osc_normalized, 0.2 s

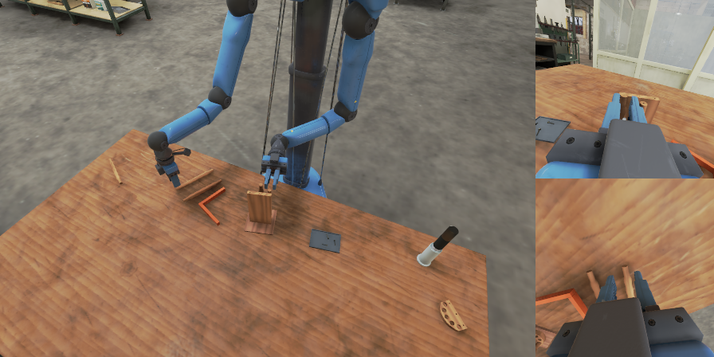R 561 -334 822, 1 1 -100, -46 -89 -1, 34. L 506 95 957, 96 26 -1, 26 -96 -2, 19. Base. Camera 1077 361 1724, -59 -28 -76, -43 90 -1

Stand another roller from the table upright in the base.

[0.001, -0.003, -0.087, 0.000, 0.000, 0.000, 0.27, 0.000, 0.000, 0.000, 0.000, 0.000, 0.000, 0.60, 0.000, 0.000, 0.000]
